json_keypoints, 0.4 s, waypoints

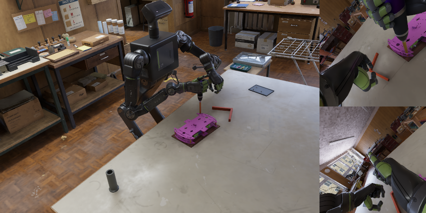R 403 12 1020, 26 97 4, 96 -26 7, 0, tips 67 95 80, 21 43 75, 5 41 74, -11 39 73, -28 41 73. L 403 91 892, 0 0 -100, -94 34 0, 4, tips 17 -33 106, 18 -61 108, 6 -44 74, -10 -40 66, -22 -39 60. Base. Camera 1193 -1265 1759, -59 62 -52, 76 64 -9
{"right": {"points": [371.8, -103.7, 1014.5, 393.0, 14.8, 1018.9, 412.3, 9.6, 1020.3], "thumb": [66.5, 94.6, 79.7], "index": [21.5, 43.0, 74.7], "middle": [5.2, 41.1, 74.0], "ring": [-11.1, 38.9, 72.8], "little": [-28.2, 41.3, 73.1]}, "left": {"points": [402.8, 90.5, 1012.3, 391.5, 94.8, 892.3, 414.5, 86.6, 892.3], "thumb": [17.5, -32.9, 106.4], "index": [17.9, -61.1, 107.9], "middle": [6.5, -43.5, 74.4], "ring": [-9.8, -40.0, 66.1], "little": [-21.6, -39.3, 59.7]}, "base": [0.0, 0.0, 0.000]}

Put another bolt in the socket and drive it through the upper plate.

{"right": {"points": [371.2, -103.6, 1025.5, 392.4, 14.9, 1029.6, 411.6, 9.7, 1031.1], "thumb": [64.9, 95.5, 79.3], "index": [21.6, 43.1, 69.9], "middle": [5.6, 42.4, 69.8], "ring": [-11.2, 39.5, 69.2], "little": [-28.2, 41.3, 71.3]}, "left": {"points": [402.3, 90.6, 1012.5, 391.2, 94.9, 892.5, 414.0, 86.7, 892.5], "thumb": [17.1, -32.7, 107.1], "index": [17.8, -60.9, 107.7], "middle": [6.4, -43.5, 73.9], "ring": [-9.9, -40.1, 65.3], "little": [-21.4, -39.0, 59.0]}, "base": [0.0, 0.1, 0.000]}
